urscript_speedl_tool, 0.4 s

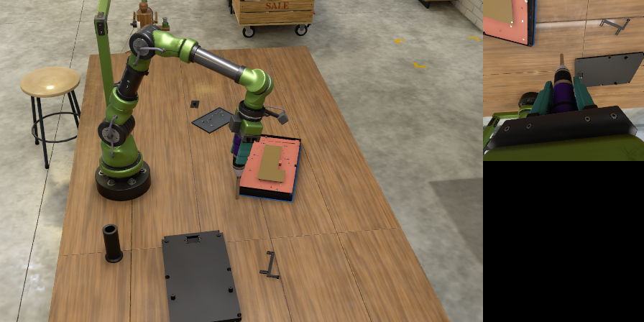R 20 903 1205, -20 98 -6, 28 0 -96, 39. Camera 1902, 2 61 79, 100 -3 0

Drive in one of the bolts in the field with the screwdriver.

speedl(in_tool([0.208, -0.089, -0.009, -0.03, 0.00, -0.17]), a=5)
rq_move(253)
